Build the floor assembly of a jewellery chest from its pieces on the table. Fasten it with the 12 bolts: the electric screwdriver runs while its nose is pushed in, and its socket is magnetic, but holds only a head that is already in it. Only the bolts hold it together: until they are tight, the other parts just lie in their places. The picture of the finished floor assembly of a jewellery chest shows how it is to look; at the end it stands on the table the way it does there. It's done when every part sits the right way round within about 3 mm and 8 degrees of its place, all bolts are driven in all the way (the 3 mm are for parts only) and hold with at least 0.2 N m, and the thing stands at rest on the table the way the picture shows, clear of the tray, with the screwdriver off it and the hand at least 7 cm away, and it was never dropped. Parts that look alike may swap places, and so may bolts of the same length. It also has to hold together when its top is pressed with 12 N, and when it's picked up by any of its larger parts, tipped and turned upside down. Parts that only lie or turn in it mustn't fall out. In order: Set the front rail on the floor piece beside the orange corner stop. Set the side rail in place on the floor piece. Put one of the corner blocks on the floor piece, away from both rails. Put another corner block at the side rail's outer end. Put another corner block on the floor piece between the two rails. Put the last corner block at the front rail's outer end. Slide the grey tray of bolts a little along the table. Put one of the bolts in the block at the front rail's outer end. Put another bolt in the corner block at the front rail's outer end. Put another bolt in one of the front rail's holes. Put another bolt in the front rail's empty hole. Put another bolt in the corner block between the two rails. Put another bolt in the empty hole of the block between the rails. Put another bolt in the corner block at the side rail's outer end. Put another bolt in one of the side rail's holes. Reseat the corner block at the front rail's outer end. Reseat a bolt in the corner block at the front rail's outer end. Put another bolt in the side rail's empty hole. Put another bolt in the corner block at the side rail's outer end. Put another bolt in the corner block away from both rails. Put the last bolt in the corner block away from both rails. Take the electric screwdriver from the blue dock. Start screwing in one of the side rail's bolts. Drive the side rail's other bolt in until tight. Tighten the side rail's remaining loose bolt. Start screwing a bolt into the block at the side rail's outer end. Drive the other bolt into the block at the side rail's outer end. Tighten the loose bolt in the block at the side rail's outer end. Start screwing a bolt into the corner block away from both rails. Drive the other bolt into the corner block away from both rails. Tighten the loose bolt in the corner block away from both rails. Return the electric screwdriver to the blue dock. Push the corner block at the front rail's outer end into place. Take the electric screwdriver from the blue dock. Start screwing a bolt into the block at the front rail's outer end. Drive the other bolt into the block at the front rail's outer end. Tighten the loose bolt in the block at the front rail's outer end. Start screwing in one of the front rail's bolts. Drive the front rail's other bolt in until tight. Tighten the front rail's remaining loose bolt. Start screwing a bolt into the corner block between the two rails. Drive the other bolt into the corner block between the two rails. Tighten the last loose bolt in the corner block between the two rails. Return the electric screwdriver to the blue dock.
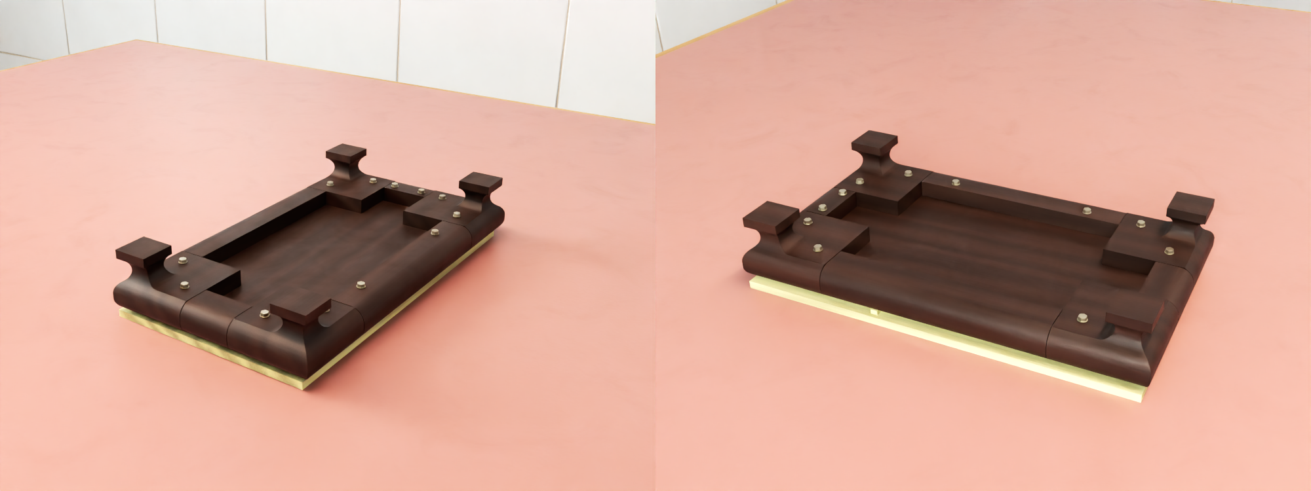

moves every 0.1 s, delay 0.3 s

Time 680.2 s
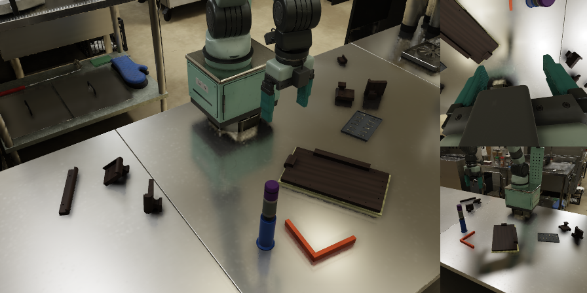C540 R537634441500600500417500444094e517540511

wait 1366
R498500500
R494499501499501500500
R487499503498501499500
R477500504497502498500
R468501506496503498497
R460504507494503497500
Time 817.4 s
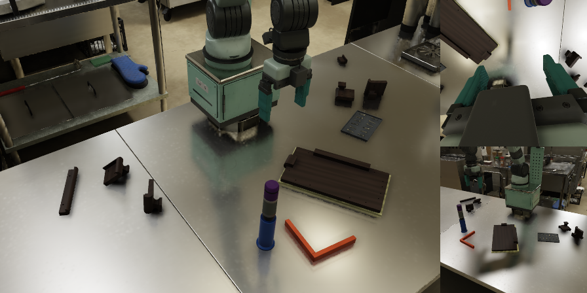C540 R534634441501600498417500445094e515539513

R456507507494503497493
R454509508494504497500
R454509508493504497495
R453510509493504497500
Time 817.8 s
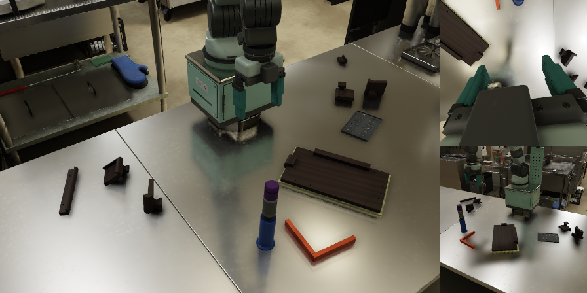C540 R517636444505599490414499449087e509536519

R453511509494504498496
R454513508494504498500
R455514507493504498495
R456514507493504498500
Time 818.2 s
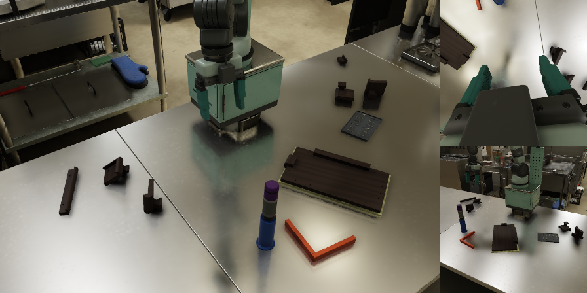C540 R494641448509597479411498455078e504535523

R454514508494504498496
R455513508494504498500
R454514508493504498495
R455516508493504498500
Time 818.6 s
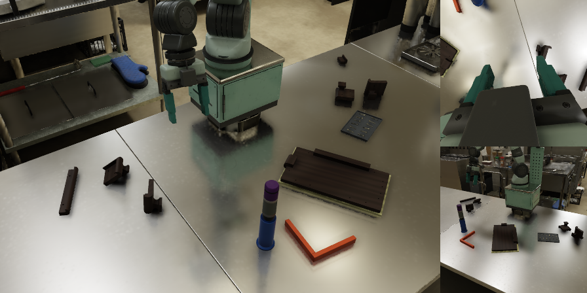C540 R477647450511595470408498460069e497536522

R457516508494503498496
R455517508494504499500
R455518508493504499496
R456518508493504499500
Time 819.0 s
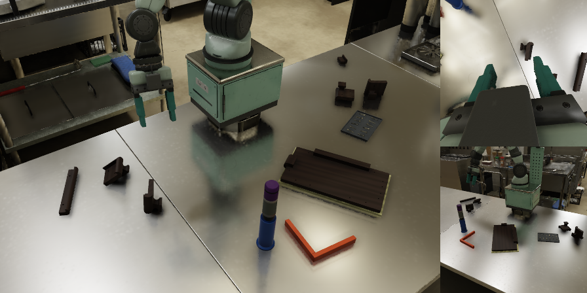C540 R457653453512591460406497466060e485539518

R457518507493504499497
R457519507494504499500
R457520507494503499500
R458521507493503499500
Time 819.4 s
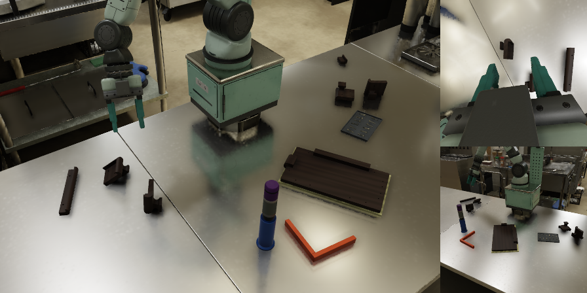C540 R434662457511586449404496473053e469545516

R459523507493504499500
R459525507494504499500
R461526507494504499500
R462529507494504499500
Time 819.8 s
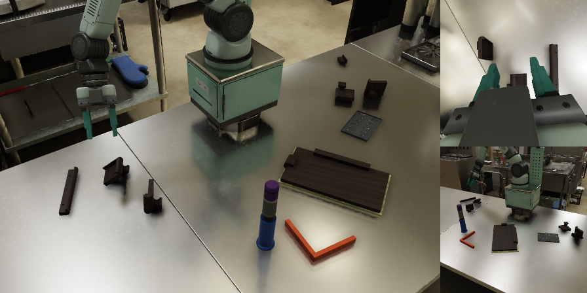C540 R416672460510580441402496478053e452556516

R465530505494504499500
R467532505495503500500
R470533505496503500500
R476533504496503500500
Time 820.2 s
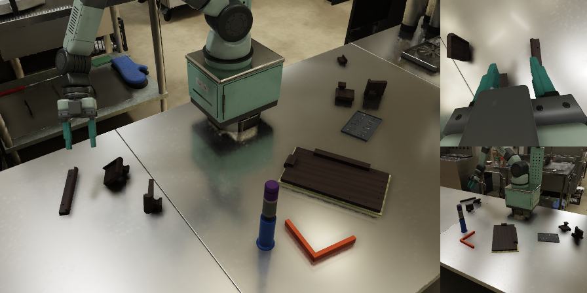C540 R400685462508574434401496484053e437570518

R481532504497502500500
R488527503498501500500
R493522502
R497514501
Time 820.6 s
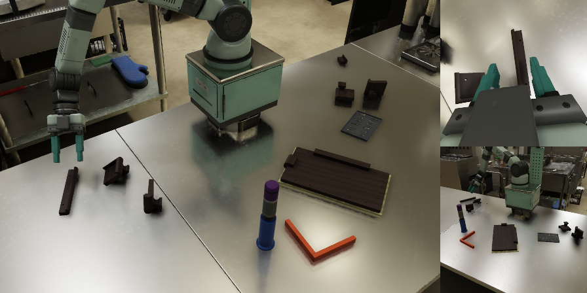C540 R390698463507571430401496487053e426586520

R499508500
R499504500
hold
hold
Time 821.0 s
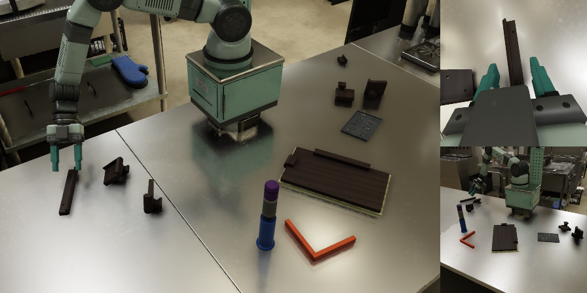C540 R388705464506571430401496487053e423593521

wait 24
R500502498
R501505496500500500497
R502509493500500500507
R502513490500500500490
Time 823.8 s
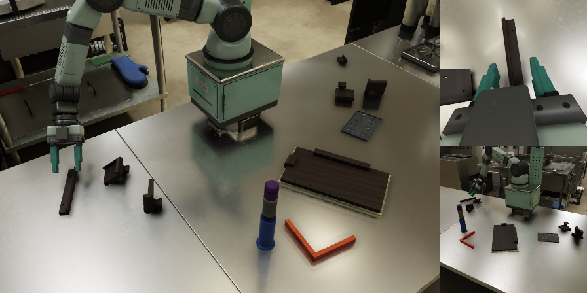C540 R388705464506571430401496487053e423593521

R502515489
R502515489500500500489
R501512490
R501509492
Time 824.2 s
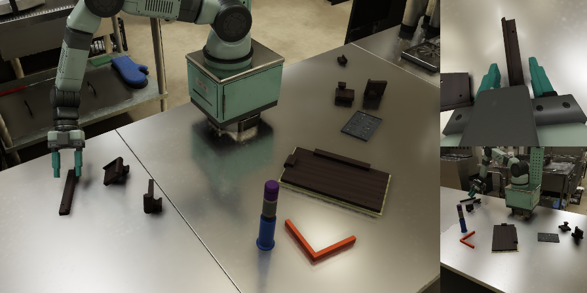C540 R389710460506571430401496487050e422598518

R500506495
R500503498
hold
R500500500500500500461
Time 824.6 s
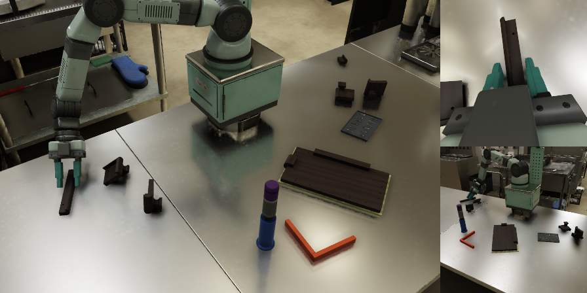C540 R390715456506571430401496487039e422602517

hold
hold
hold
hold
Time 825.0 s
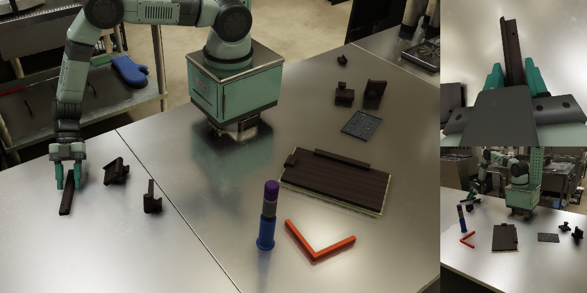C540 R390715456506571430401496487028e422603516

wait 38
R500499500
R500495500
R501488500
R503480499501500500500
R506472499504500500500
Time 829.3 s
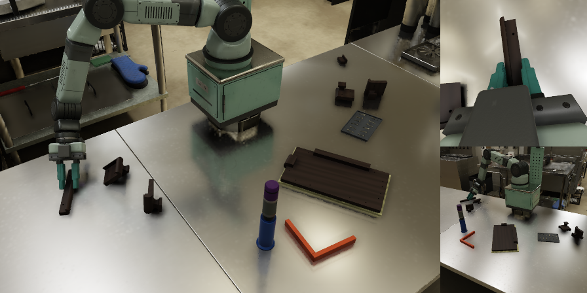C540 R390714456506571430401496487028e422602516

R511465499507500501500
R518462498511500501500
R526465497516500501500
R533467496520499502500
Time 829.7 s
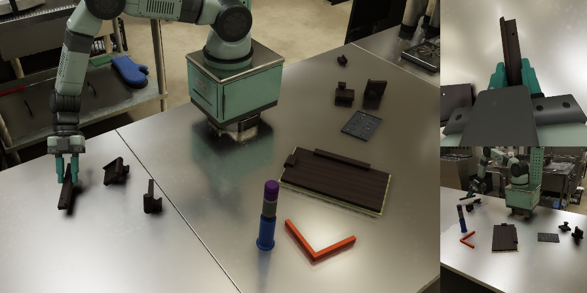C540 R392704456506573432401496487028e427589515

R537471496524499502500
R538475495526501502500
R538480496526505502500
R539483496526508501500
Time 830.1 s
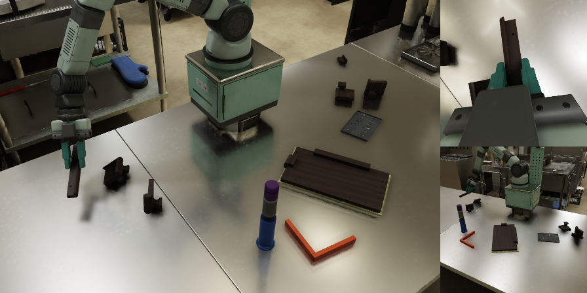C540 R406688455503590457401497485027e448569501

R538486496525511501500
R537489496525513500500
R537491496525515499500e552523464
R536493497524515497500
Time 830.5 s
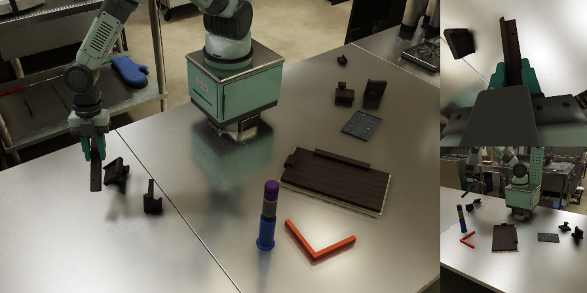C540 R423680453499600492400498496027e477565482

R536494496524515496500
R535495496523516494500
R536497496523516493500
R537499496522516492500
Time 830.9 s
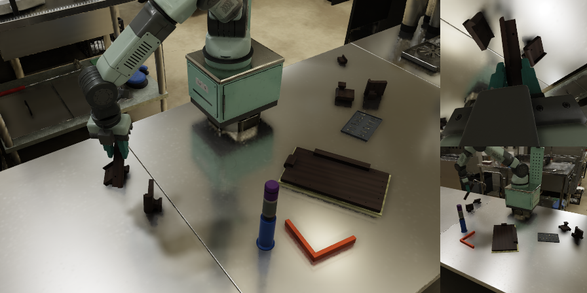C540 R437677452503597523401499515027e495575470

R539500496520516491500
R541502496516518491500
R544505496512520492500
R547509495508520494500e508510495
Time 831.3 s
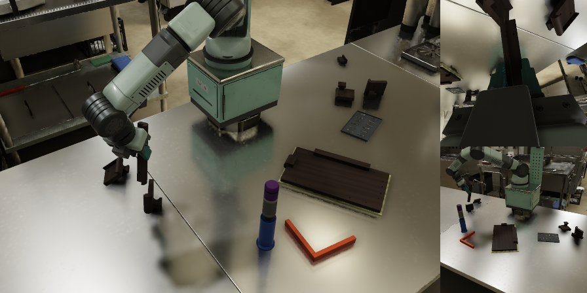C540 R455675450524581554409500541027e497588463

R550513495504521496500
R545518495501520498500
R541523495500518499500
R533525496500514500500
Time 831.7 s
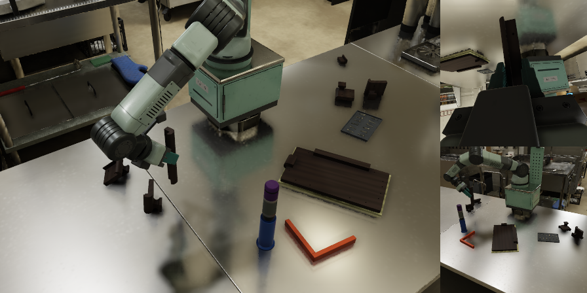C540 R473678449544571554422500563027e500592461

R523524497499510500500
R513520499499506500500e505510496
R506514500500503500500
R502508499
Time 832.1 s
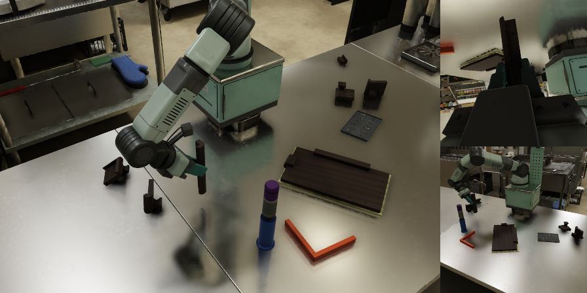C540 R490689447557571541441500581027e504593460

hold
R500501500
hold
hold
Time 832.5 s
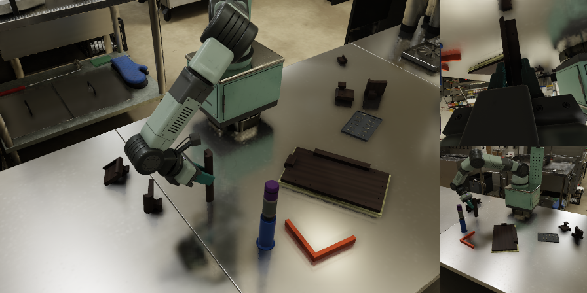C540 R492693447559571540443500582027e505596459

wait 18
R500501500
R500503500
R500505500
R500505500
R500505500
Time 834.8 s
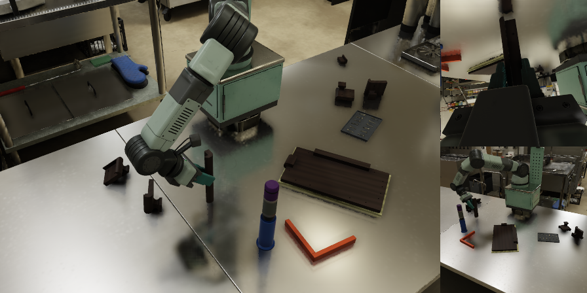C540 R492694447558571540443500582027e505597459

R500504500
R500503500
hold
hold
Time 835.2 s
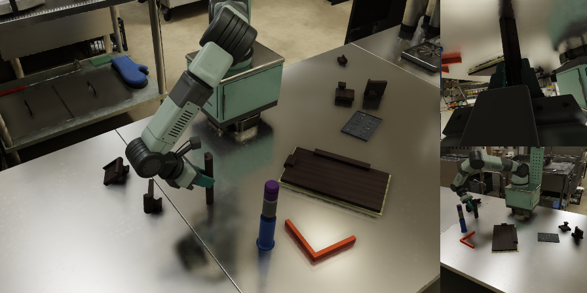C540 R492696447558571540443500582027e505598459

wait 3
R500501501500500501515
R500501501500500501513
hold
hold
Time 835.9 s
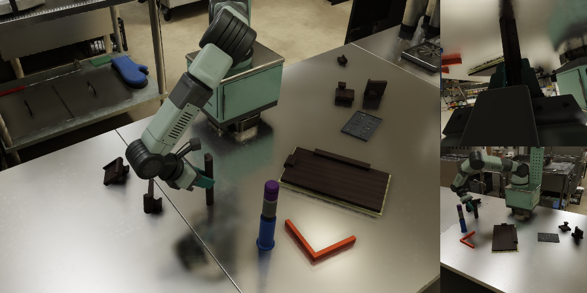C540 R492696447558571540443500582027e505598459

hold
hold
hold
hold
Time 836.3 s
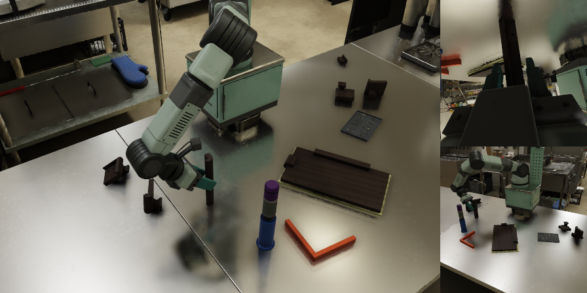C540 R492697447558571540443500582040e505598459

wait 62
R499498499
R497495498
R495489497
R493483496
R494478496500500504500
R495474496500500508500
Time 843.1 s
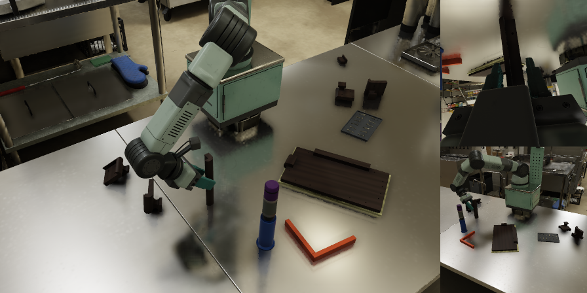C540 R490694446558571540443500582040e504597459

R499474499501498514500
R502477501500497520500e541476512
R505482502499496523500
R505487503497494525500
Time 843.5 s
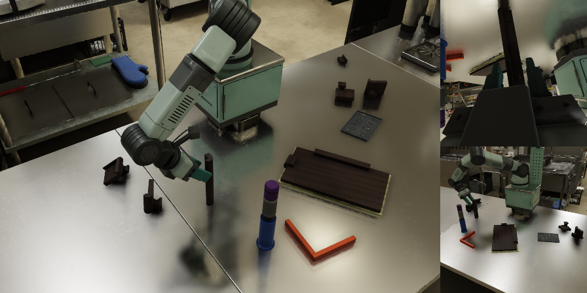C540 R488684445549577541443493582040e510588462

R505492504495493525500
R505495504493493525504
R505497503491492524500
R504499502489491523500e553497529
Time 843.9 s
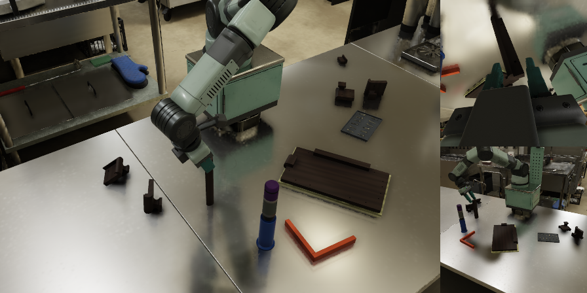C540 R491678446515591538442477578040e531579471

R504500502487492523497
R504501502485492522500
R504502502484492520500
R504503503483493519500
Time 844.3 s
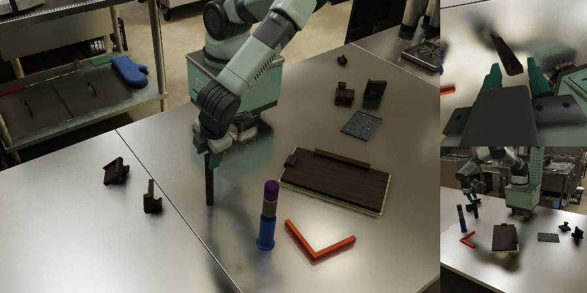C540 R493677448474595519443470577041e553577484

R505505503481495517500
R505508503479496515500
R505515503478498511500
R505521503478499508500
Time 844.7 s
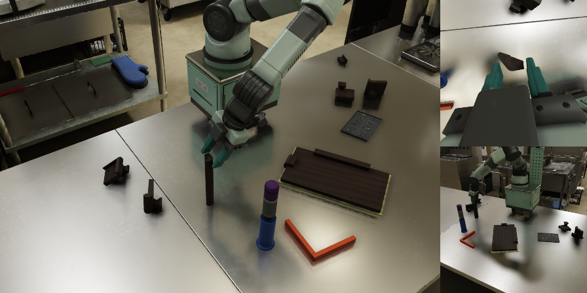C540 R494678449452587493443475578041e571580499

R504522503481500505500
R504521503485500503500
R503516501491499501500
R502511500495499500500
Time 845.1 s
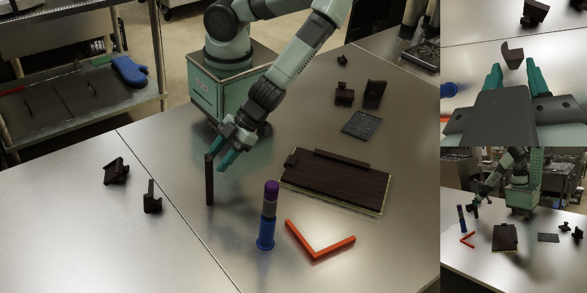C540 R496688450441573465445495583041e572579500

R501506499
R501502500
R500500500
hold
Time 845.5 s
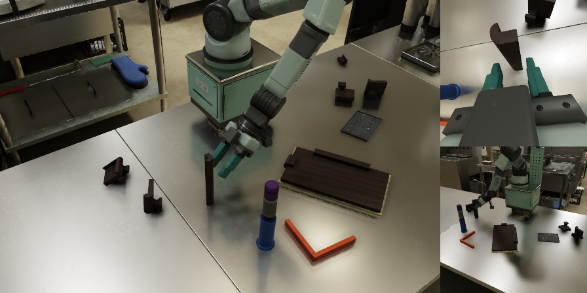C540 R497692451441570460444501583041e567579494

hold
hold
hold
hold
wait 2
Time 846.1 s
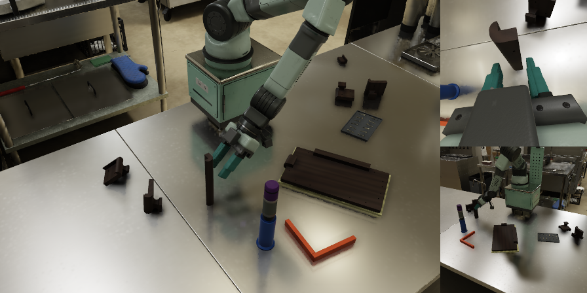C540 R497692451441570460444500583041e566579494

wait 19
R499502499
R498504499
R496506498500501500500
R495509496500501500497
R495509496500500500507
R495507497
R496505498500500500500
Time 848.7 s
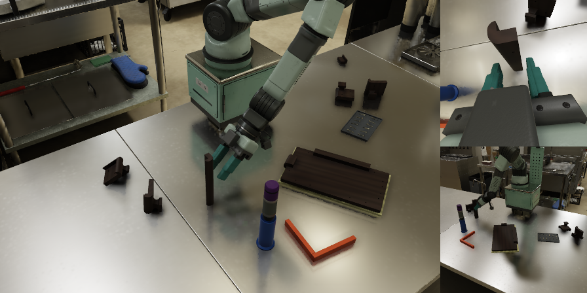C540 R496694449441570461445500583041e565582491

R498503499
hold
hold
R500500500500500500461
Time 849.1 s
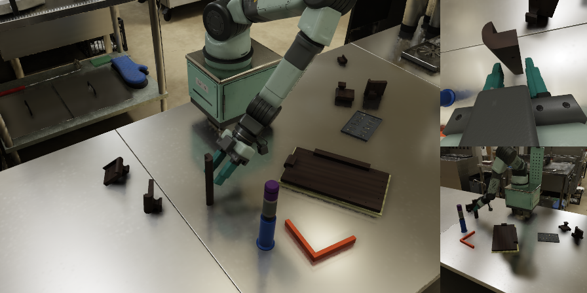C540 R494697448441570460445500583038e564583488

hold
hold
hold
hold
hold
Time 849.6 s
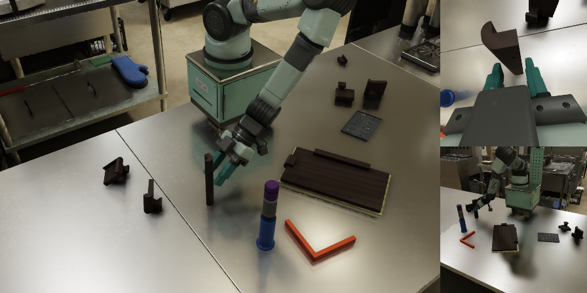C540 R494697448441570460444500583028e564583488

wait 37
R500499499
R500496499
R502491499500501499500
R508487498500503496500
R515485495500506492500
